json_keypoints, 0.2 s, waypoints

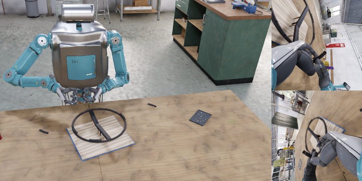R 494 -45 180, 19 98 8, 77 -10 -63, 12, tips 17 28 106, 18 66 108, 6 43 74. L 482 -27 185, 11 -94 33, -84 9 53, 0, tips 19 -36 106, 19 -58 107, 7 -45 63. Base. Camera 1930 -95 1093, -82 23 -52, 24 97 5
{"right": {"points": [472.1, -162.8, 170.9, 482.2, -43.8, 190.3, 506.6, -46.8, 170.4], "thumb": [17.2, 28.1, 106.4], "index": [17.5, 65.9, 107.8], "middle": [6.2, 43.5, 74.2]}, "left": {"points": [468.3, 85.5, 145.3, 473.7, -25.9, 190.7, 490.6, -27.6, 180.1], "thumb": [18.5, -36.3, 105.7], "index": [18.9, -58.1, 107.1], "middle": [6.7, -44.8, 62.8]}, "base": [0.0, 0.0, 0.000]}

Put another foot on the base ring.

{"right": {"points": [476.5, -191.9, 172.4, 485.6, -71.2, 174.5, 510.2, -76.9, 155.0], "thumb": [17.0, 27.9, 106.4], "index": [17.6, 65.8, 107.8], "middle": [6.3, 43.5, 73.6]}, "left": {"points": [468.6, 48.1, 167.6, 461.8, -63.2, 213.0, 478.2, -66.9, 202.1], "thumb": [18.9, -40.5, 103.7], "index": [19.7, -53.1, 104.3], "middle": [6.7, -44.5, 63.4]}}
